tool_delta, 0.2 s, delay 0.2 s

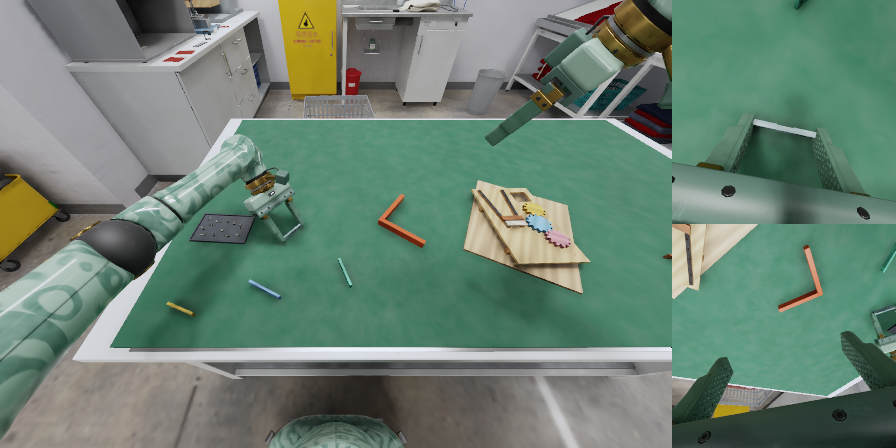R 292 175 365, -27 91 33, -77 0 -64, 110. L -121 461 374, 44 82 -36, -64 0 -77, 59. Base. Head 0 50. Camera 478, 0 76 65, 100 0 0

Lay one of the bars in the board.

R500500500500500500500 L522500466500500500490
